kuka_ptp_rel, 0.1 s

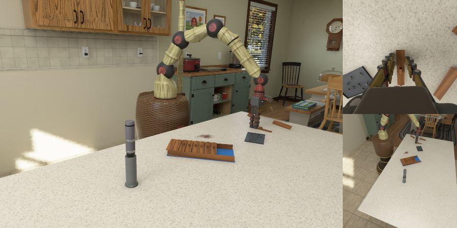R joints -26 28 33 79 0 40 -156, 590 269 23, 0 0 -100, -4 100 0, 34. Torso joints 154. Base. Camera 1307 -1064 474, -72 64 -27, 66 75 2

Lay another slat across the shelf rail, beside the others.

PTP_REL {A1 -0.02, A2 -0.24, A3 -0.11, A4 0.09, A5 0.00, A6 0.26, A7 0.02}
